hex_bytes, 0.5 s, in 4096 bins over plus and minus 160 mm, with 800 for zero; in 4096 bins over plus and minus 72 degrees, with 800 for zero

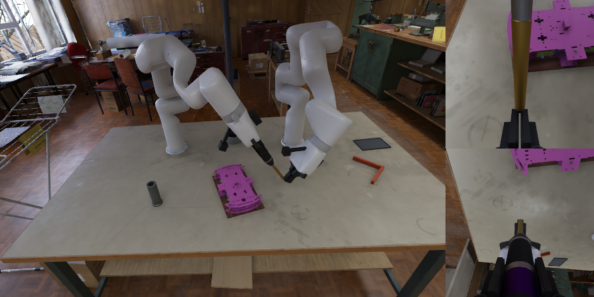R 88 434 646, 51 86 7, -16 2 99, 31. L 209 590 665, -58 81 -9, -16 -1 99, 2. Camera 724, -4 55 83, 100 8 0

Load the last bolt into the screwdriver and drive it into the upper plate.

8087FF7FA8008057BEFFF80B8037F8800800800FFF
